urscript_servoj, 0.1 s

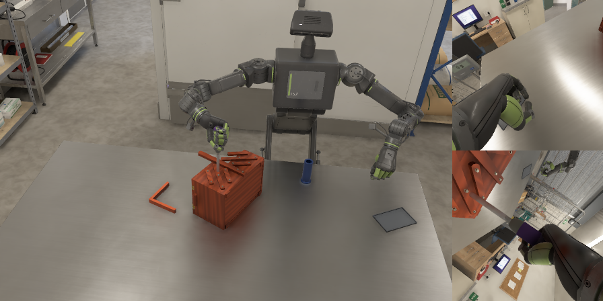R joints 80 56 -53 65 -58 59 42, 671 -351 1133, 96 14 -24, -19 97 -18, 0, tips 35 62 103, 20 35 71, 5 35 70, -9 32 65, -21 38 55. L joints 38 58 -29 107 68 -69 28, 503 261 902, -5 -29 -96, -99 17 0, 0, tips 18 -36 106, 19 -58 108, 7 -44 74, -10 -41 66, -21 -39 60. Torso joints 367. Base. Camera 1958 -255 2090, -80 -4 -60, -7 100 1
servoj([1.4028, 0.9715, -0.9253, 1.1259, -1.0183, 1.0221, 0.7392]) # right
rq_move(255) # right
set_thumb([0.035, 0.062, 0.103]) # right
set_index([0.020, 0.035, 0.071]) # right
set_middle([0.005, 0.035, 0.070]) # right
set_ring([-0.009, 0.032, 0.065]) # right
set_little([-0.021, 0.038, 0.055]) # right
servoj([0.6656, 1.0056, -0.5127, 1.8721, 1.1926, -1.2018, 0.4869]) # left
rq_move(255) # left
set_thumb([0.018, -0.036, 0.106]) # left
set_index([0.019, -0.058, 0.108]) # left
set_middle([0.007, -0.044, 0.074]) # left
set_ring([-0.010, -0.041, 0.066]) # left
set_little([-0.021, -0.039, 0.060]) # left
set_torso([0.367])
set_base([0.000, 0.000, 0.0000])

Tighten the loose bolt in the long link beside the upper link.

servoj([1.4072, 0.9697, -0.9274, 1.1231, -1.0202, 1.0269, 0.7433]) # right
set_thumb([0.034, 0.064, 0.103]) # right
set_index([0.022, 0.046, 0.056]) # right
set_middle([0.005, 0.043, 0.058]) # right
set_ring([-0.010, 0.042, 0.052]) # right
set_little([-0.021, 0.039, 0.054]) # right
rq_move(254) # left
set_middle([0.007, -0.043, 0.073]) # left
set_base([0.000, 0.000, -0.0002])
